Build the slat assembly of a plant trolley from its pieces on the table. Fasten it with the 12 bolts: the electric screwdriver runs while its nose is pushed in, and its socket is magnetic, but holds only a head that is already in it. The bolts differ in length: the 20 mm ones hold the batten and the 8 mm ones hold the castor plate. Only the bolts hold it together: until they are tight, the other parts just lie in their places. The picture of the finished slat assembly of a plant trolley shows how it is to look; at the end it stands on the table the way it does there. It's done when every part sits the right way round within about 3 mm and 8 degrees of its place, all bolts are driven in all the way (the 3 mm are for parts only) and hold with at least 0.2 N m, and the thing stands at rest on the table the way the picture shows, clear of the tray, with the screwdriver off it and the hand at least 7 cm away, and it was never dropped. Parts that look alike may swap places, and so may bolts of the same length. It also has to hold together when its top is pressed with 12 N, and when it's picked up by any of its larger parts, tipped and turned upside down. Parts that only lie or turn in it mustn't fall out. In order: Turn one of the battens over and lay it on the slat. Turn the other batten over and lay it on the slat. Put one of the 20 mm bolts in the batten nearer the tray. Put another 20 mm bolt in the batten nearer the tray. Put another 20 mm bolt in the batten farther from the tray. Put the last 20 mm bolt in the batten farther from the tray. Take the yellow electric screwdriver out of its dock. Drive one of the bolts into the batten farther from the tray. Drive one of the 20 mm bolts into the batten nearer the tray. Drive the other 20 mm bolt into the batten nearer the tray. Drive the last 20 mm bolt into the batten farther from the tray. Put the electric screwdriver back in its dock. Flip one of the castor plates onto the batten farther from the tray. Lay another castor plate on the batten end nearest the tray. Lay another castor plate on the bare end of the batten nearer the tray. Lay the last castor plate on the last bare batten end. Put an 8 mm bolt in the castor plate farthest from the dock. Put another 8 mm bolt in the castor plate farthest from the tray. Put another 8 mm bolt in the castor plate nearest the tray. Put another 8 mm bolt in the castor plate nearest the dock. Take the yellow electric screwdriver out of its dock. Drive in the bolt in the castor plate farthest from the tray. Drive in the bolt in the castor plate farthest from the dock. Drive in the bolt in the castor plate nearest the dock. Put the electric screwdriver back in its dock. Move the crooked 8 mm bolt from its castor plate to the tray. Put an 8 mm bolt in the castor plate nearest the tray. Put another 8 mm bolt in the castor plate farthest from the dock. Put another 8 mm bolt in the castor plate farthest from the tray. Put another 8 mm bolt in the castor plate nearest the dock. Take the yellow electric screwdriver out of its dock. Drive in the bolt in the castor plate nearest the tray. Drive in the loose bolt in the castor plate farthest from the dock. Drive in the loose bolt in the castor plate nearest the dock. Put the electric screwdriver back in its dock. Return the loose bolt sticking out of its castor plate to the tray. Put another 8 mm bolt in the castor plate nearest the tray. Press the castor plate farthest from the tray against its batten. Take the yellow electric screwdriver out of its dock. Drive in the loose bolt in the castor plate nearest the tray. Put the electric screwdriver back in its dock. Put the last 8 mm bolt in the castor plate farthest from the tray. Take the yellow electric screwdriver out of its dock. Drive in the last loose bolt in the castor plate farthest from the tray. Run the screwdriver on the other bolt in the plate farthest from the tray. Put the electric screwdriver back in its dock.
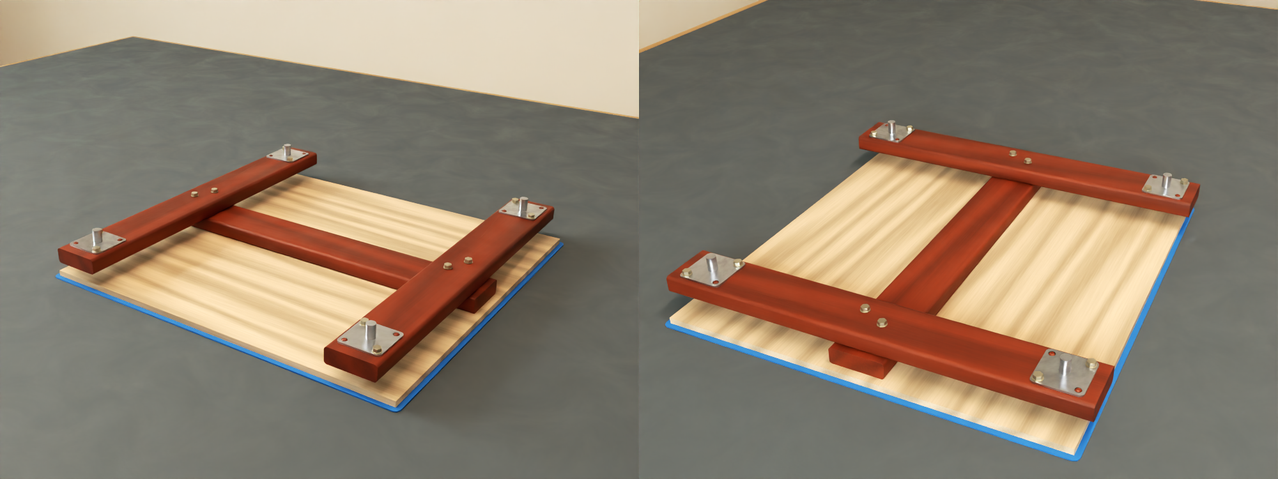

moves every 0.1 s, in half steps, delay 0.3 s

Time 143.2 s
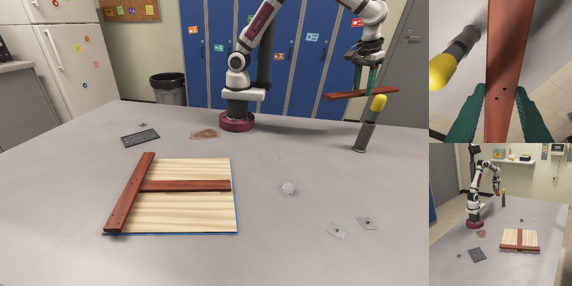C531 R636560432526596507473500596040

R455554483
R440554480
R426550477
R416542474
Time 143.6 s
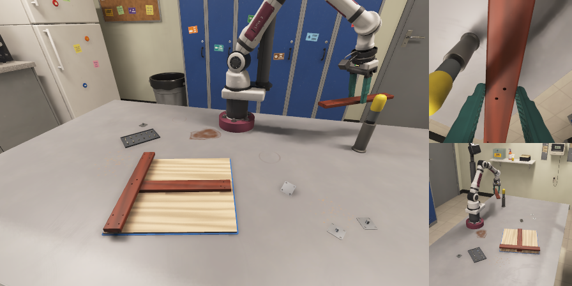C531 R631568431526596507473500596040

R408534472
R404526471
R404518469
R405510460500506504500
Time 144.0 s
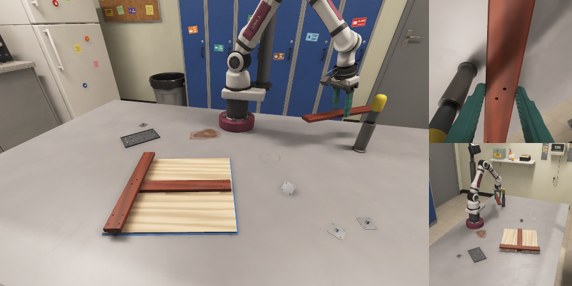C531 R614579425527596507473500596040

R409506454500510504500
R414504444498516502500
R419504435498520502500
R425504425500524504500
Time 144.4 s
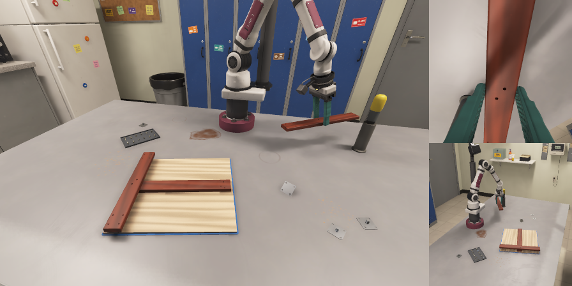C531 R594583418527596507476500597040

R428504417498528504500
R430502417498532502500
R432498418498534502500
R429500425498534502500
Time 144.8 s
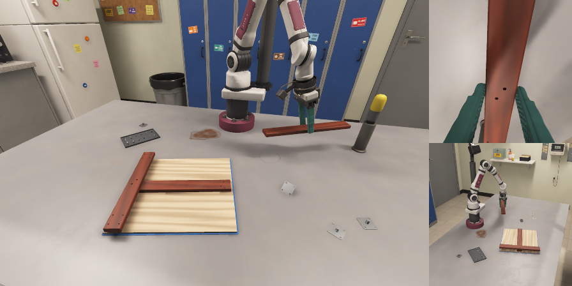C531 R577583404527596503491499600040

R423502431498536502500
R418504440500542502500
R416506446500546502500
R411508456498550502500
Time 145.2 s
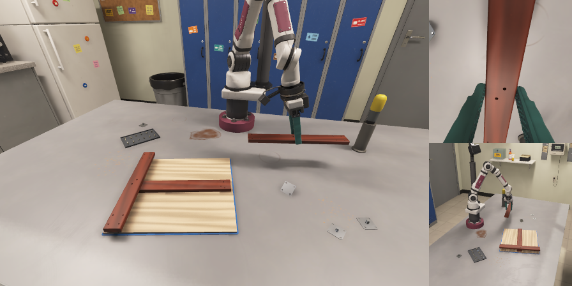C531 R561584387527596496515500599040

R407506462498552504500
R405504464500554504500
R403504465500554502500
R405506466500554502500
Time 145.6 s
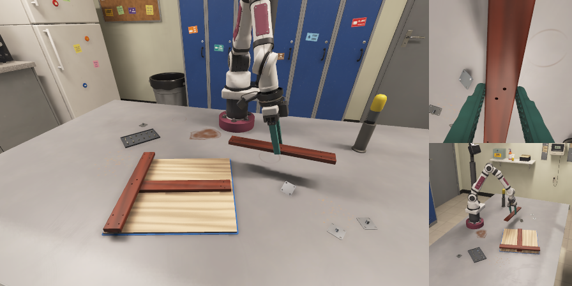C531 R545585378525596489543499590040

R409506466500556502500
R409506464500556502500
R407506464498554502500
R410506468498554502500
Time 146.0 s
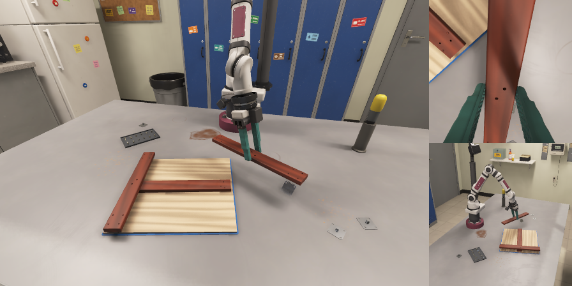C531 R525586371518596480575499567040

R412508472500552502500
R422514475500546502500
R434518478500538502500
R449518485498528502500
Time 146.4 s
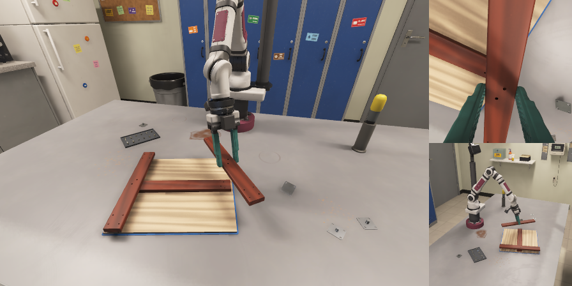C531 R503588364508596474596499528040

R463516490498520502500
R480514495500512502500
R492512497
R498506498
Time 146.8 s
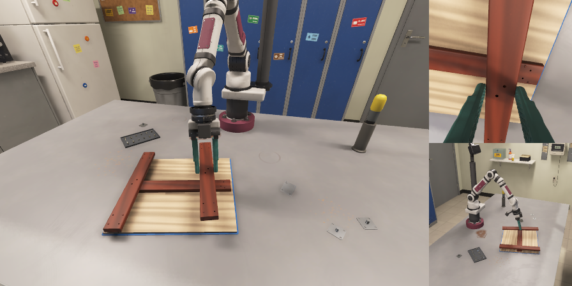C531 R492592360502596474600500505040

R500502500
hold
hold
hold
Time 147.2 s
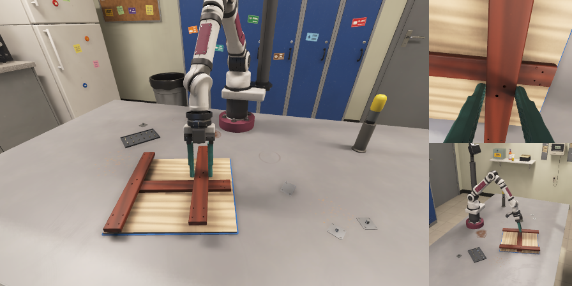C531 R489594360499596474600501499040

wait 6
R506500500
R512502499
R520506501
R528508500
R534512498500502498500
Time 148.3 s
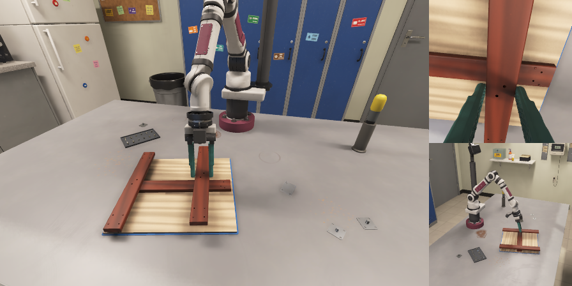C531 R490595360499596474600501499040

R536514498
R536514500
R536514500
R530514500
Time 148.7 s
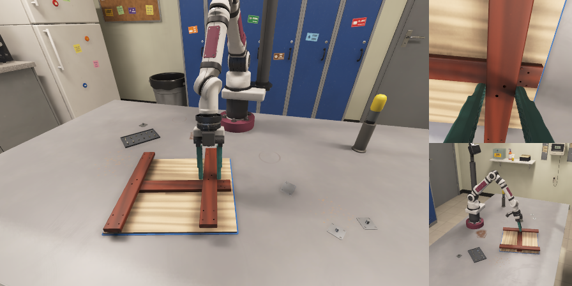C531 R497597359499596474600500498040

R522512498
R514510499
R506508500
R502508502
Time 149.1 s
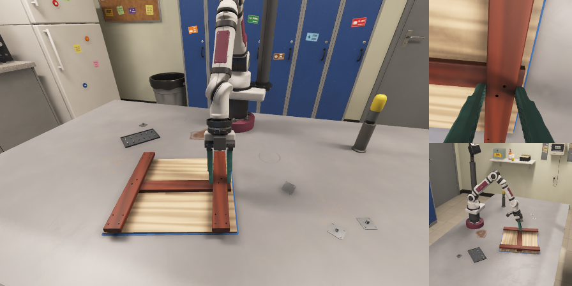C531 R503600359499596474600500499040

R502510502
R502512502
R502514502
R502516502
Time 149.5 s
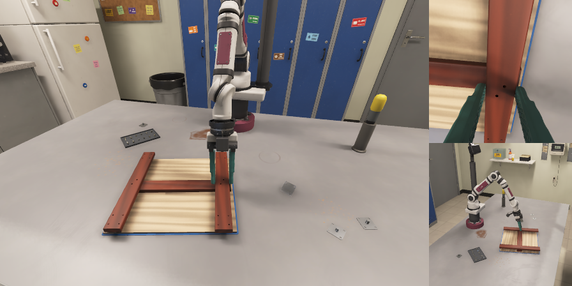C531 R504600359499596473600500499040

R502516502
hold
hold
hold
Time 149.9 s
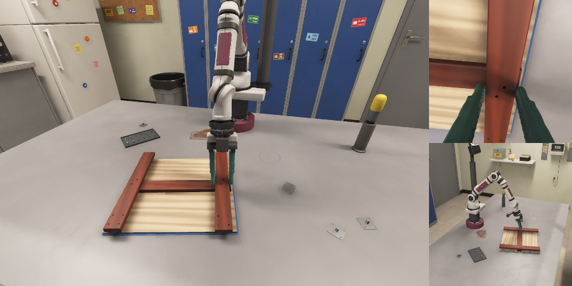C531 R504601359499596473600500499040

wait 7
R502516500
hold
R504514500
R504512502500500500500
hold
R504512504
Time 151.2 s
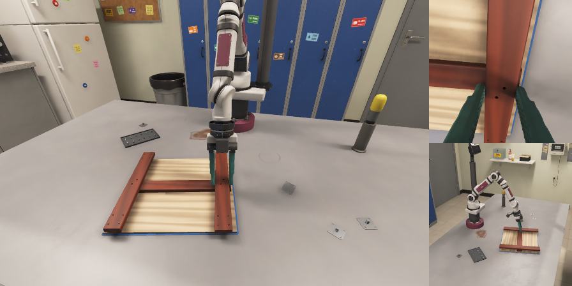C531 R504601359499596473600500499040

R502512504
hold
R500510502
R502510502
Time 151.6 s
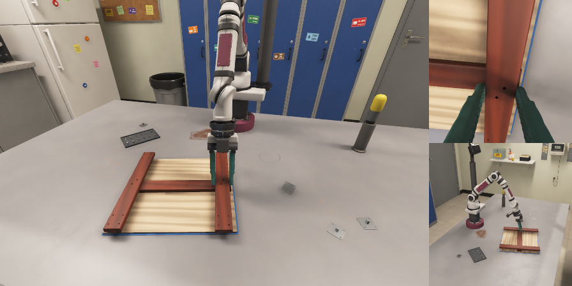C531 R504601359499596472600501498040

hold
hold
hold
R502508502
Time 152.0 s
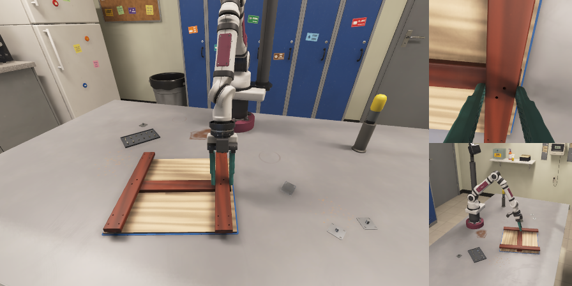C531 R504601359499596472600501498040

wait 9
R500506502
hold
R500504502
hold
hold
hold
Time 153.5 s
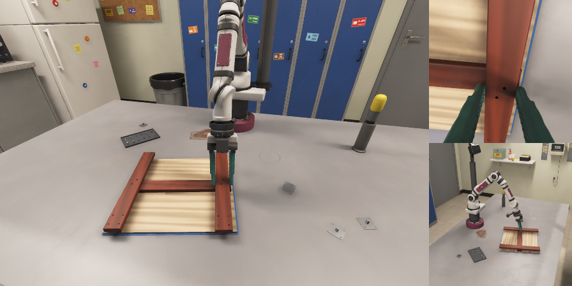C531 R504601359499596472600500498040

hold
R500504504
hold
R502504502
R502504500
R500504498
hold
R498504496
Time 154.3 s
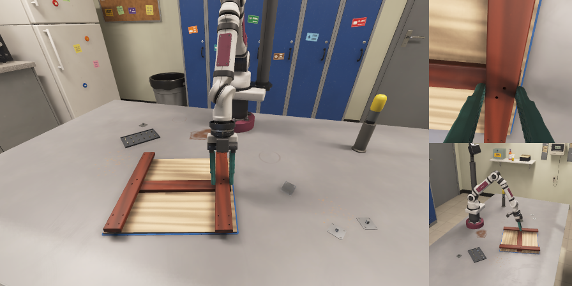C531 R504601359499596473600500498040

R496504498
R494504502
R494504504
R498504506
